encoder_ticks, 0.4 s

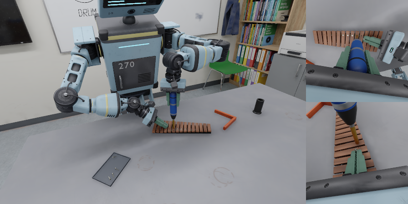R joints 80 27 -105 111 4 -36 -117, 404 66 43, 41 71 -58, 87 -50 0, 2. L joints 103 31 -86 111 84 -93 45, 432 101 188, 0 0 -100, -57 -82 0, 34. Torso joints 449. Base. Camera 1058 -186 585, -84 25 -49, 32 95 -7
2959,2351,858,3307,2091,1638,716,2,3225,2398,1074,3308,2998,993,2558,34,449,0,0,2048

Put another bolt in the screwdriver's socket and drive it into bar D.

2962,2347,853,3299,2100,1638,714,0,3220,2399,1071,3308,2993,999,2556,20,448,0,0,2048
